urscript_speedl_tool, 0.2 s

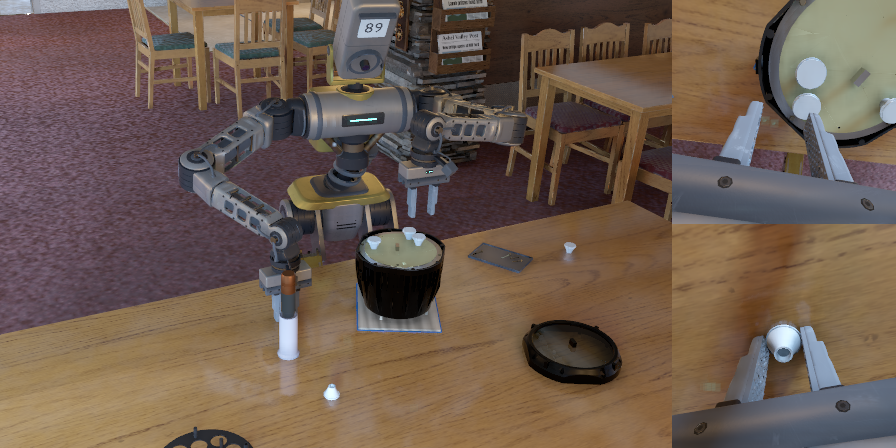R -95 979 1536, 0 100 0, -90 0 -44, 31. L 218 764 1660, 0 100 0, -93 0 -36, 40. Base. Camera 991, 1 44 90, 100 -2 0

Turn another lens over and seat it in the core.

speedl(in_tool([0.001, -0.001, 0.000, 0.00, 0.00, 0.00]), a=5) # right
rq_move(255) # right
speedl(in_tool([0.000, 0.000, 0.000, 0.00, 0.00, 0.00]), a=5) # left
rq_move(163) # left
set_base([0.000, 0.000, 0.00])
